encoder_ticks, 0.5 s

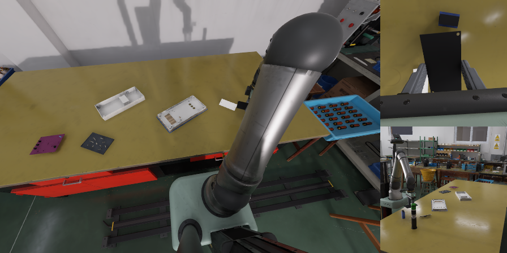R joints 24 22 -11 107 5 52 81, 436 -261 117, -2 1 -100, -87 48 2, 58. Torso joints 405. Base. Camera 2 139 644, 55 -9 -83, -16 -99 0
2325,2293,1923,3271,2104,2643,2973,58,405,0,0,2048

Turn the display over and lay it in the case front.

2257,2235,2035,3349,2059,2628,2728,48,405,0,0,2048
